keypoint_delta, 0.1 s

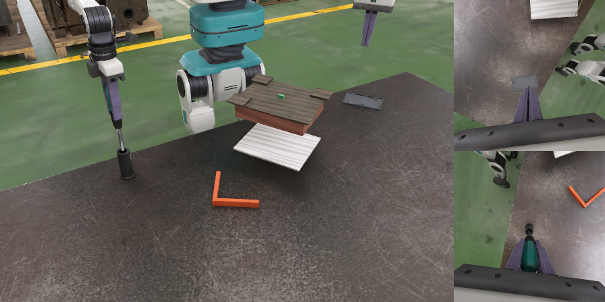R -313 571 960, 0 100 0, 56 0 -83, 27. L 504 540 1404, 1 100 1, -91 0 43, 2. Base. Camera 802, 0 59 81, 100 0 0

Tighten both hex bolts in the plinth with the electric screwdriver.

R500467500506500492494500508 L500500500504500499496500502 B500500500
